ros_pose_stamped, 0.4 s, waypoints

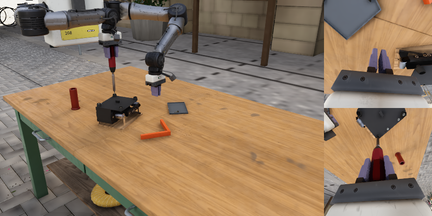R 378 34 1066, -1 0 -100, 4 -100 0, 30. L 470 221 858, 1 1 -100, 23 -97 0, 8. Base. Camera 1633 -539 1363, -76 52 -39, 57 82 -2
right_pose: {position: {x: 0.3781, y: 0.0341, z: 1.0661}, orientation: {x: 1.000, y: 0.020, z: -0.007, w: 0.001}}
right_gripper: {position: 0.0301}
left_pose: {position: {x: 0.4700, y: 0.2208, z: 0.8583}, orientation: {x: -0.993, y: -0.117, z: -0.006, w: 0.002}}
left_gripper: {position: 0.0077}
base: {forward: 0.0000, left: 0.0000, turn_left: 0.000}

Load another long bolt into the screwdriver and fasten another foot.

right_pose: {position: {x: 0.3781, y: 0.0339, z: 1.0652}, orientation: {x: 1.000, y: 0.020, z: -0.006, w: 0.001}}
right_gripper: {position: 0.0004}
left_pose: {position: {x: 0.4702, y: 0.2208, z: 0.8584}, orientation: {x: -0.993, y: -0.117, z: -0.006, w: 0.002}}
left_gripper: {position: 0.0088}
base: {forward: 0.0000, left: -0.0002, turn_left: 0.000}
